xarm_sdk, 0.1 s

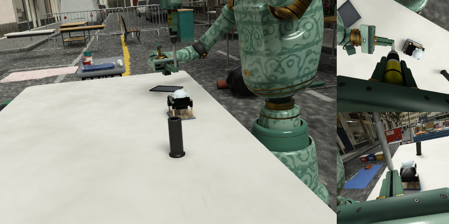R 464 -22 153, -23 97 -9, 97 23 0, 3. L 462 -15 324, 4 1 -100, -17 99 0, 31. Base. Camera 720 1387 428, -14 -94 -31, -98 17 -8
right.set_servo_cartesian([464.3, -22.2, 152.8, -178.2, -85.0, 101.3])
right.set_gripper_position(22)
left.set_servo_cartesian([462.1, -14.5, 324.1, 179.7, 2.4, -170.5])
left.set_gripper_position(238)
base.move(0.0, 0.0, 0.0)

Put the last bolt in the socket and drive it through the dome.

right.set_servo_cartesian([464.6, -22.1, 153.5, -179.0, -84.7, 102.1])
right.set_gripper_position(0)
left.set_servo_cartesian([461.8, -14.8, 323.6, 179.9, 1.9, -186.0])
left.set_gripper_position(164)
base.move(0.0, -0.1, 0.0)
